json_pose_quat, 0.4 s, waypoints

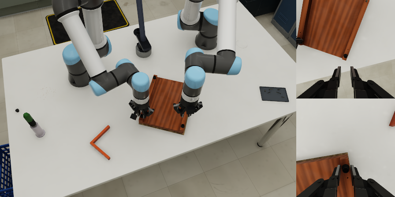R 466 -181 75, 0 0 -100, -72 -69 1, 24. L 594 -5 182, 0 0 -100, 28 96 0, 23. Camera 1102 -385 1228, -52 19 -83, 35 94 0
{"right": {"position": [0.466, -0.181, 0.075], "rotation": [0.002, 0.920, -0.392, -0.001], "gripper": 0.024}, "left": {"position": [0.594, -0.005, 0.182], "rotation": [0.002, -0.141, -0.990, 0.001], "gripper": 0.023}}

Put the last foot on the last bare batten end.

{"right": {"position": [0.466, -0.181, 0.079], "rotation": [0.001, 0.920, -0.392, -0.001], "gripper": 0.032}}
